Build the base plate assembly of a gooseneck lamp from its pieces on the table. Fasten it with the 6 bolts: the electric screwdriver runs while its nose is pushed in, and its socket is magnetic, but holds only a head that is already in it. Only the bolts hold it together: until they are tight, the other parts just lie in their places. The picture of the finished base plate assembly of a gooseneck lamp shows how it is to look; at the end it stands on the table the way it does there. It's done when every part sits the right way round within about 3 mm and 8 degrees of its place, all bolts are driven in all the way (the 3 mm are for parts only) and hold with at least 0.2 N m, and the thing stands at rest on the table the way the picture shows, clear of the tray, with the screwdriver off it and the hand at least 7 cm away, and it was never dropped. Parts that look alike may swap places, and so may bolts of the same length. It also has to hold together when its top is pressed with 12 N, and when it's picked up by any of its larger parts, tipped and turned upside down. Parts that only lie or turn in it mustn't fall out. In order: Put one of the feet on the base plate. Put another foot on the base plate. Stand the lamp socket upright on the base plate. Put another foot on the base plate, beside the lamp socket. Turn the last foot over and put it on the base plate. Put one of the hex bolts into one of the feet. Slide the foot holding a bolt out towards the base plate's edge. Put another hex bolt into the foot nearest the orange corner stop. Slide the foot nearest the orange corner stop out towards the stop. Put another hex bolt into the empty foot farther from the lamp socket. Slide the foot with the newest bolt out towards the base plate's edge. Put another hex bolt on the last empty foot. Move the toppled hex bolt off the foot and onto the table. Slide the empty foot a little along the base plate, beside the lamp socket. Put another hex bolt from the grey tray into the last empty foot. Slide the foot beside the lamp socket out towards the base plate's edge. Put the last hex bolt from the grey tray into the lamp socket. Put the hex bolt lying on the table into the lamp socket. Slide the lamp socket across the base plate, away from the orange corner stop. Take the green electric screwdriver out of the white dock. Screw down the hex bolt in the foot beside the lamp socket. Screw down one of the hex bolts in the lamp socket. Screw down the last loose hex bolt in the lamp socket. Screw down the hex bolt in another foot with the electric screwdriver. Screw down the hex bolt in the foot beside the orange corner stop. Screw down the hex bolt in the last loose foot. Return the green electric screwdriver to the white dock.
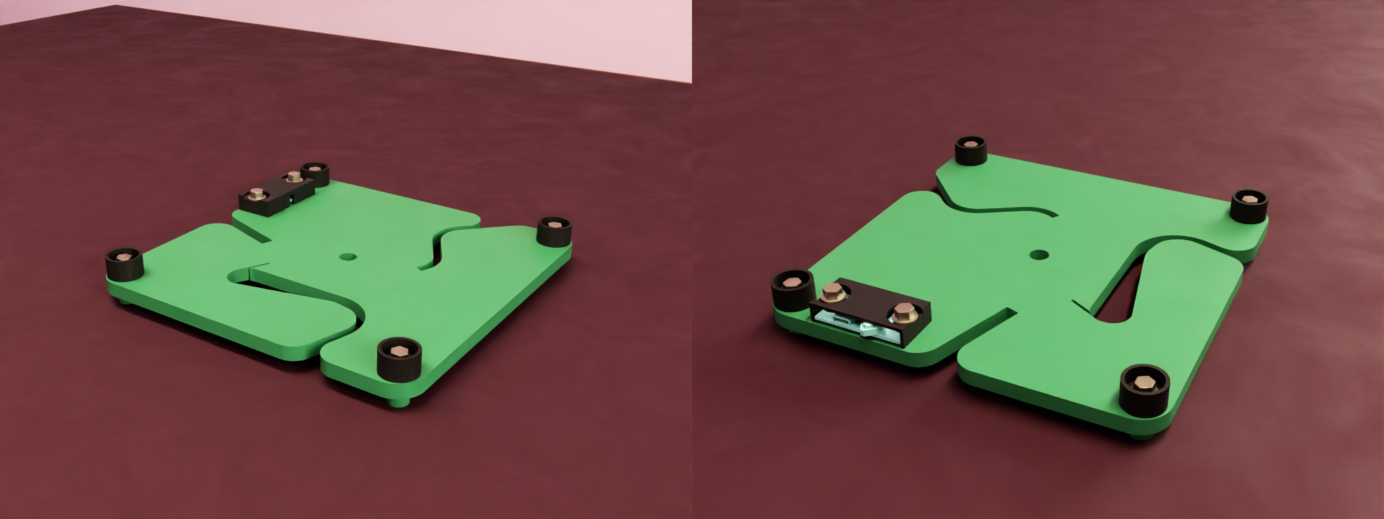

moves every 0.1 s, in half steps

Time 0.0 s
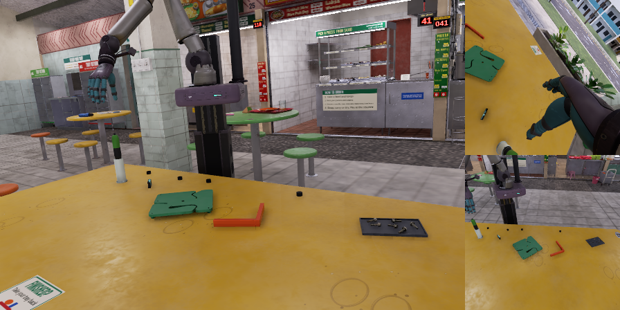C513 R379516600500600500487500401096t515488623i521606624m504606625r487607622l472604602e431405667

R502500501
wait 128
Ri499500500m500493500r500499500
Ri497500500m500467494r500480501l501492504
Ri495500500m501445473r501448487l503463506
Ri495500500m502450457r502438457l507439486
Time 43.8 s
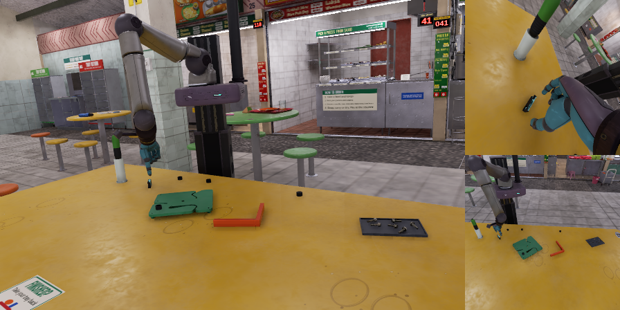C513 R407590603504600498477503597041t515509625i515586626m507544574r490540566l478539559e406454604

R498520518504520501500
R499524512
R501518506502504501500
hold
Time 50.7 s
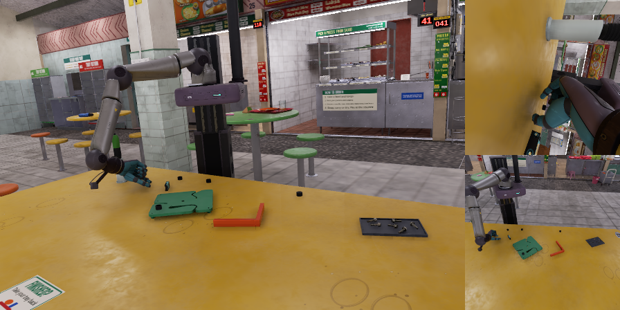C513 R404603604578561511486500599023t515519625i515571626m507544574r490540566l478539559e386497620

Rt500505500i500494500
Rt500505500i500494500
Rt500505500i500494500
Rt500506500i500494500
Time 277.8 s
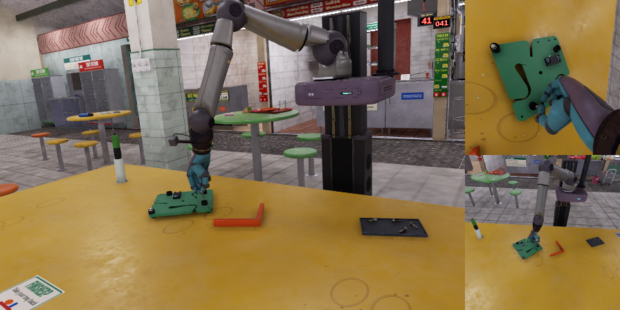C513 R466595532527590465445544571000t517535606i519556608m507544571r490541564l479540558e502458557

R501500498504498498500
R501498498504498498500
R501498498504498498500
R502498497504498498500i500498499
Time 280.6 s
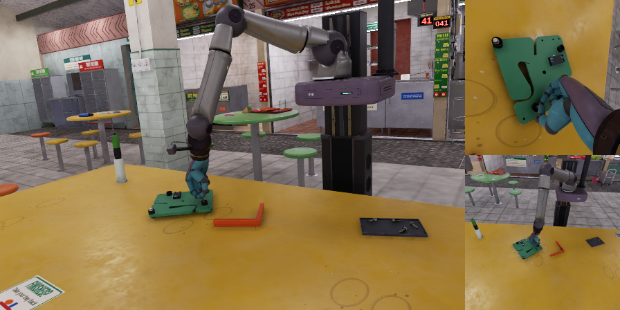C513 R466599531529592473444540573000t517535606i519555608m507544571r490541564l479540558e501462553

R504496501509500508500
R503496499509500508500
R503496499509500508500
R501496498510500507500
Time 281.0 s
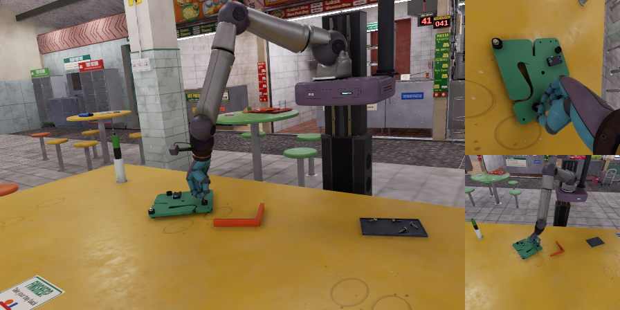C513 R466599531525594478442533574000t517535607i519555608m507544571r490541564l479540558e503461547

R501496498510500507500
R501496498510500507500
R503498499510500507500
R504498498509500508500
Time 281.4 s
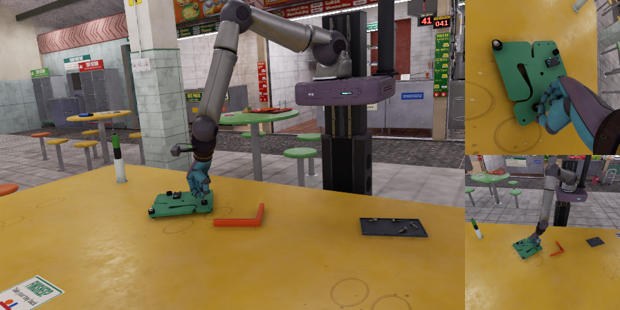C513 R466598531522596483441527576000t517534607i519555608m507544571r490541564l479540558e505461542

R504498498509500508500
R504498498509500508500
R504496498510500507500
R503498499510500507500
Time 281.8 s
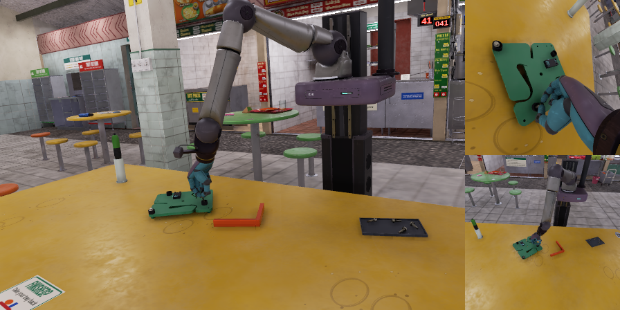C513 R466598530518598488440521577000t517534607i519555608m507544571r490541564l479540558e507462537

R504498498510498507500
R504498498509500508500
R504498498509500508500
R504498501510500510500
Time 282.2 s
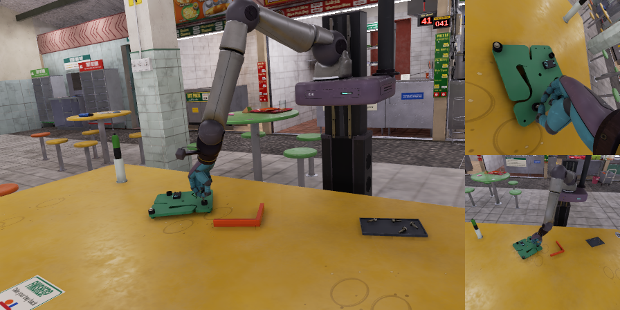C513 R466598530514599493439514578000t517534607i519555608m507544571r490541564l479540558e510462532

R504498501512500508500
R504498501512500508500
R504498498512500508500e520512463
R504498498510500510500
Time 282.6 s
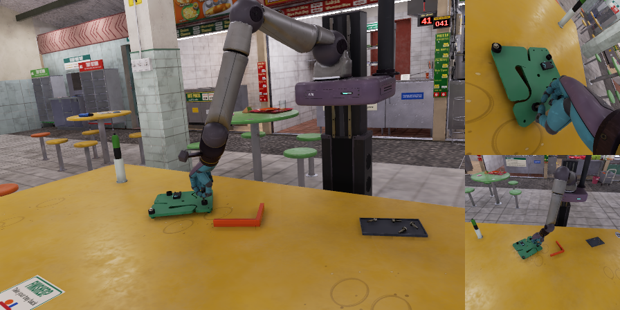C513 R467598530510600499439507579000t517534607i519555608m507544571r490541564l479540558e512464527

R503500495510500510500
R503500495510500510500
R502500497510500507500
hold
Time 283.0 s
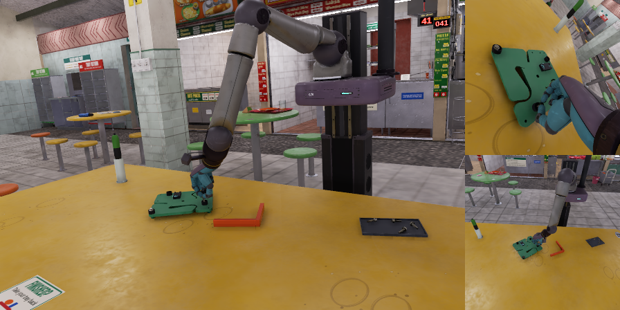C513 R467598530505600505438499579000t517534607i519555608m507544571r490541564l479540558e516466521

R502500501503500502500
hold
hold
hold
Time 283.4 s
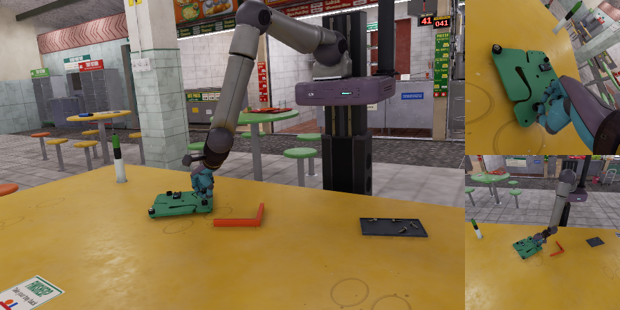C513 R467598530504600506438497579000t517534607i519555608m507544571r490541564l479540558e516466520

hold
R502498501
hold
hold
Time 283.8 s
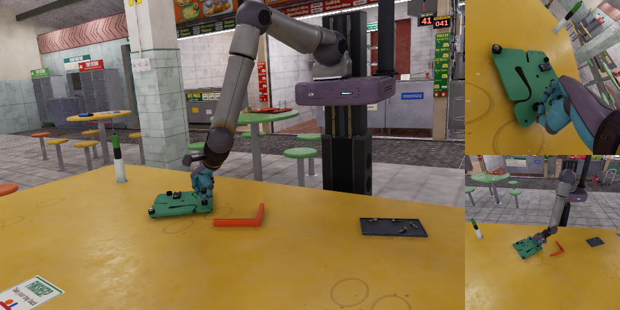C513 R467598530504600507438497579000t517534607i519555608m507544571r490541564l479540558e516466520

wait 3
R502500501503500502500
R503500499507500504500
R504502498509500508500
R504502498510500510500
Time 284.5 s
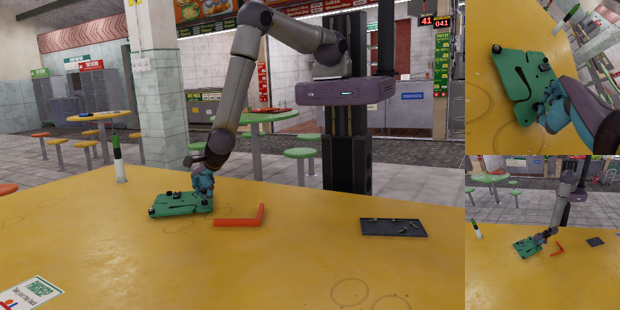C513 R467599530502600509438494579000t517534607i519555608m507544571r490541564l479540558e517467518

R503502499509500508500i500499500
Rt500499500i500501500
Rt500497500i500503500
Rt500495502i499505500
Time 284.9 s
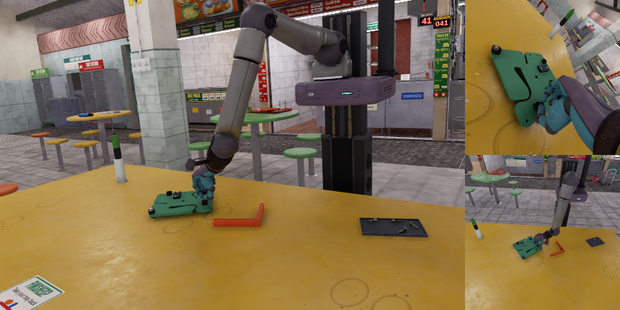C513 R467599530498599513439489578002t517534606i519556608m507544571r490541564l479540558e519469516

Rt499489500i498513500m500500501r500500501
Rt499492499m500500502l500500501
R502498501i499508499r500500502
Rm500500502l500500501
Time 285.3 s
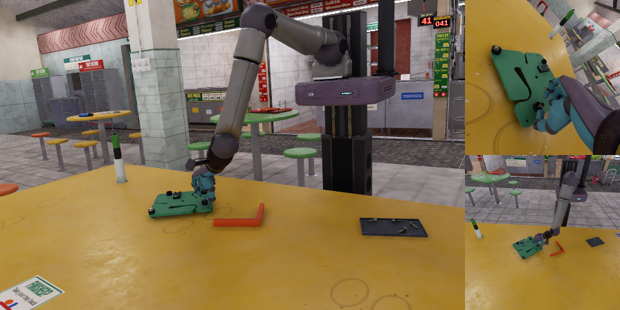C513 R467599530498599513439489578017t517524606i517569608m507544573r490541565l479540558e519469516

Rr500499501
Rl500499501
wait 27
R502500501497500501500
R502504501494500498500
R502508501489500498500
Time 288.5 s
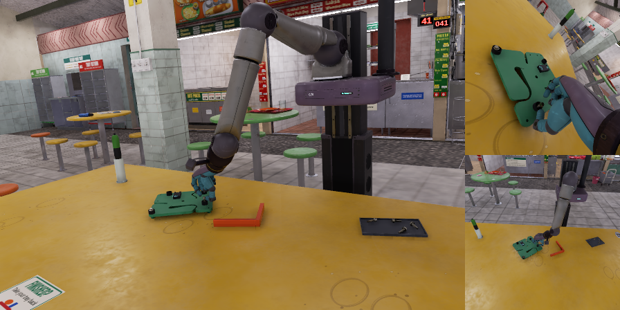C513 R467599529498599512439489578018t517524606i517570608m507544574r490540566l478539560e519469516

R502510501485500497500
R502512501482500498500
R502514501482500498500
R501516503487500498500
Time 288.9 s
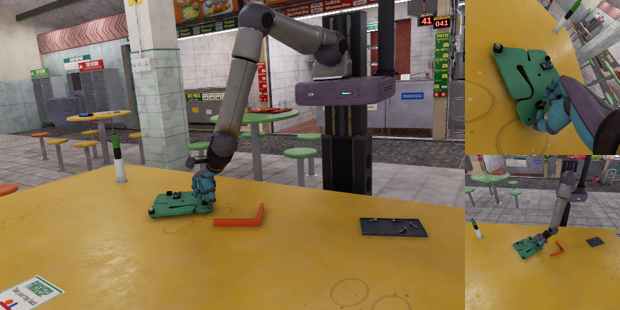C513 R467601529500600505439496579018t517524606i517570608m507544574r490540566l478539560e517468518

R499518502
R501516503496500499500
hold
hold
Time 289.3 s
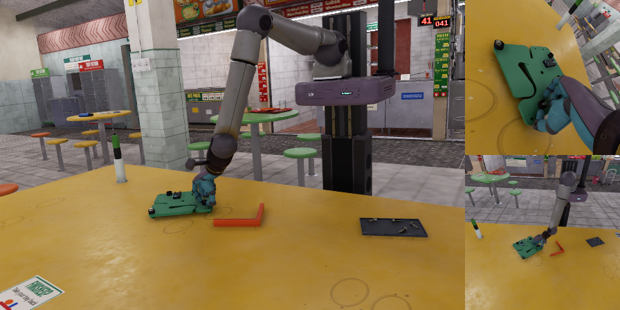C513 R467604529501600500439500579018t517524606i517570608m507544574r490540566l478539560e516470519

Rt500501500i500499500
Rt501504500i501495500
hold
Rt501504500i501495500
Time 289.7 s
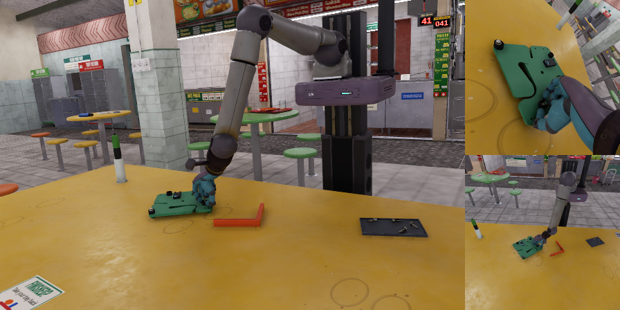C513 R467604529500600500439500579013t517527606i518566608m507544574r490540566l478539560e516470519

Ri500495500
Ri500495500
Rt500502500i500495500
Rt500499500i500499500
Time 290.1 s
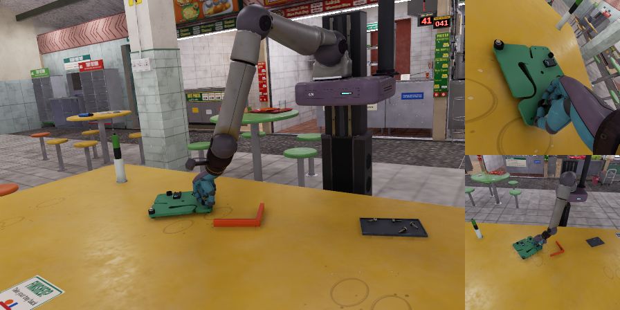C513 R467604529500600500439500579009t518529606i518561608m507544574r490540566l478539560e516470519

Rt500500499i500500499m500500498r500501499l501501499
Rm500500497r500501498l501501498
Rt500502500i500498500r500500497
Ri500498500m500500498r500500498l500500498
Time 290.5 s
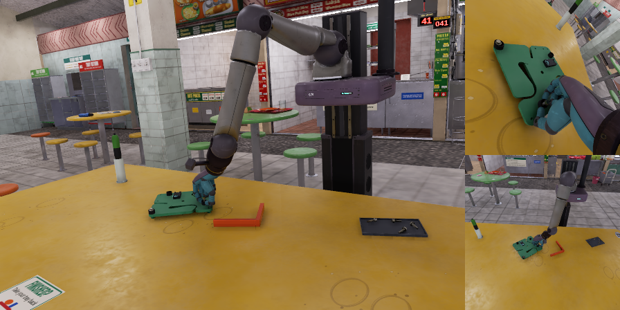C513 R467604529500600500439500579009t518529606i518561608m507544572r490541564l479540558e516470519

hold
Ri500498499
Rr500500499
R503498495
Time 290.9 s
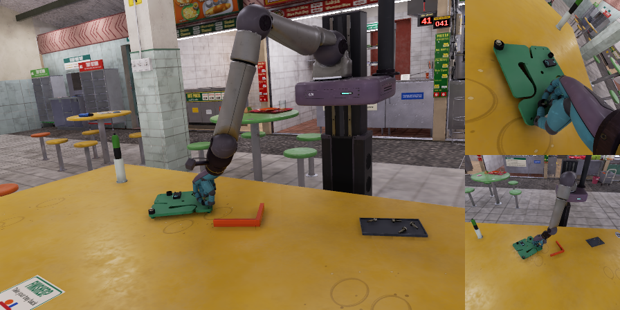C513 R467604529500600500439500579008t518530606i518561608m507544571r490540563l479540557e516470519

R506496487
R512496475
R516496465
R517496464
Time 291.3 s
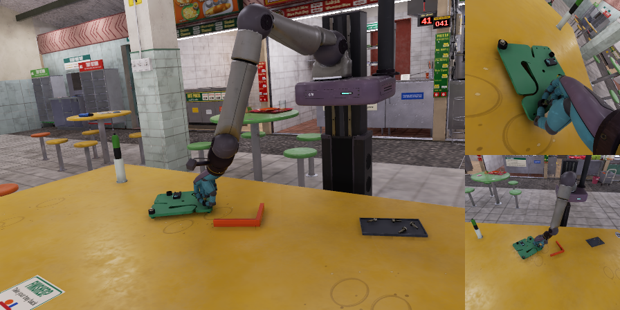C513 R469604526500600500439500579008t518530606i518561608m507544571r490540562l479540557e517469518

R514498468
R510498478
R507498486
R504498491
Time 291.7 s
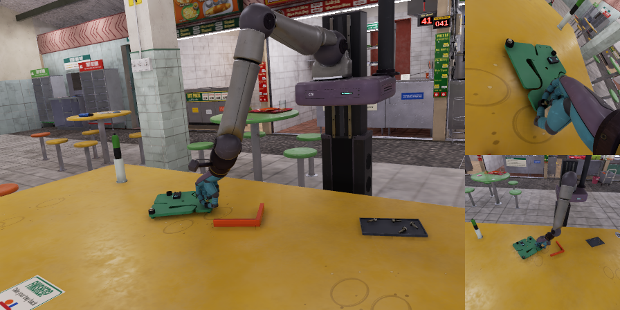C513 R471603521500600500439500579008t518530606i518561608m507544571r490540562l479540557e518469516

R503498495
Ri500499500e507502493
Rt500499500i500501500
Rt500497501i500502500
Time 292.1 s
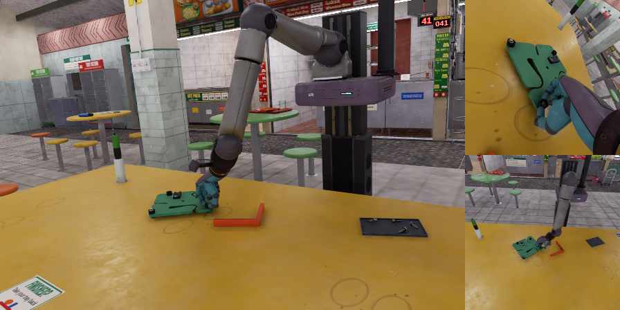C513 R471603521500600500439500579008t518529606i518562608m507544571r490540562l479540557e519470516

Rt500495501i500504499
Rt499493501i499508500m500500501r500500501l500500501
Rt499497499i499506500m500500502r500500502l500500502
Rm500500503
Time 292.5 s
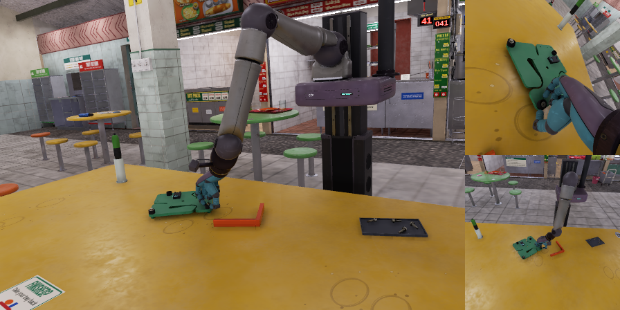C513 R471603521500600500439500579019t517523607i517569608m507544572r490540563l479539557e519470515

Rr500500502
R502498501t500501500l500500501
R502496501
R502494501r500500501
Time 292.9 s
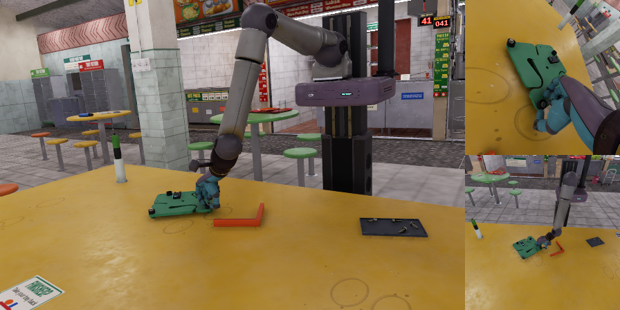C513 R471603521500600500439500579018t517524607i517569608m507544574r490540565l478539559e519469515

hold
hold
hold
hold
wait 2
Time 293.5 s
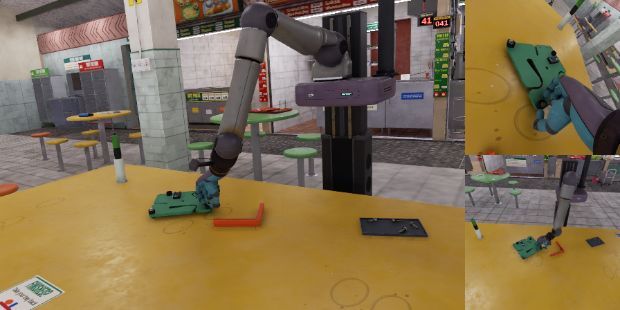C513 R471603520500600500439500579018t517524607i517569608m507544574r490540566l478539559e519469516

hold
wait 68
R502490501
R504474501
R518462498500502500500t501505500i501495500
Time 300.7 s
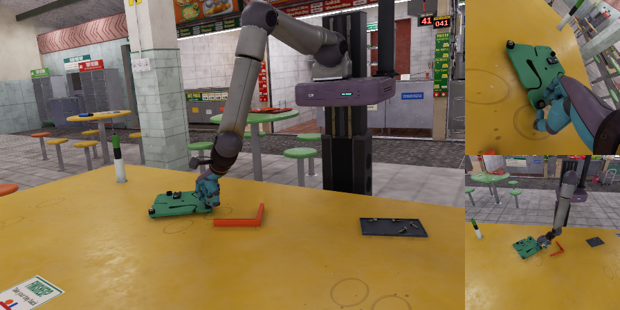C513 R471601520500600500439500579017t517524607i517569608m507544574r490540566l478539559e520468516

R539458488500504500500
R563466478500508500500i501495500
R585478468500512500500i500497500
R605490462501514498500t500501500
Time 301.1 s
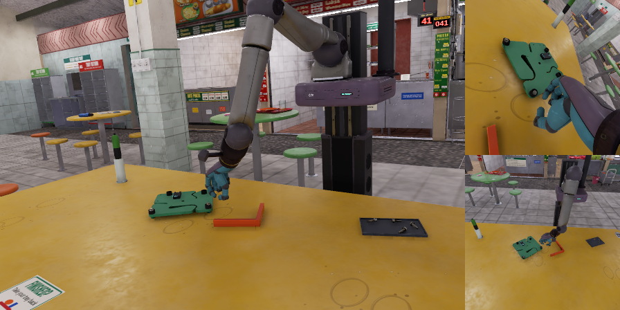C513 R481596517500600500442500582009t518529607i518563608m507544574r490540566l478539559e524462514

R619496460501516498500t500502500e549488460
R628500457501518498500t500501498i501496498r500500499
R631500456501520498500t500506497i501493497m500500497r500500497l501500498
R632500454502520497500t500501500i500501500m500500501r500500501l501500501
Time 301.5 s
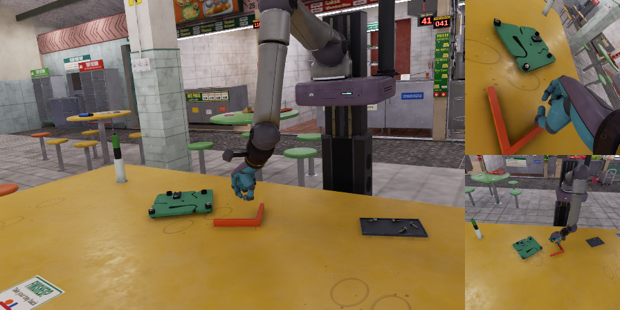C513 R502596510501600500451500587003t518533605i519558606m507544572r490540564l479539558e532460508

R632502454502520497500r500500501e551502464
R634504455502518497500i499504502
R636504457501518498500
R635504458499520497500t500499500
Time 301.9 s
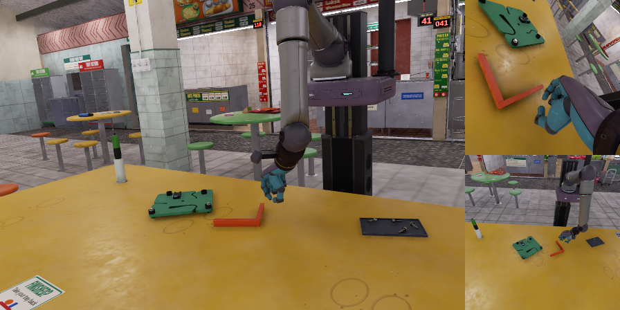C513 R523596502502600501460500592007t518532606i518563608m507544575r490540566l479539560e540460502

R635504458499520497500e550510469
R633502457501520496500e537514474
R630500455501518496500e526518479
R628498454499518497500e513524485
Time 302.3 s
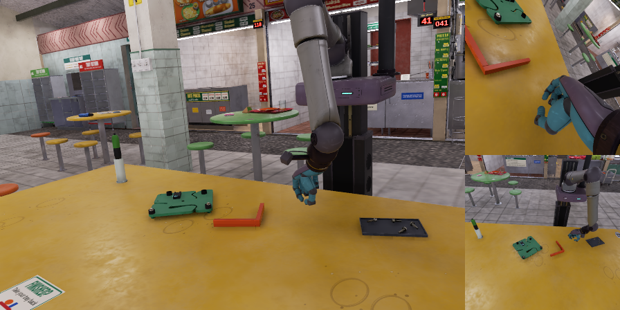C513 R544597495504600501471500596007t518531606i518563608m507544575r490540566l479539560e547462498

R628498454499518497500e512528486
R630498455501520498500e510536485
R631498456499520497500e514538483
R631498456499520497500
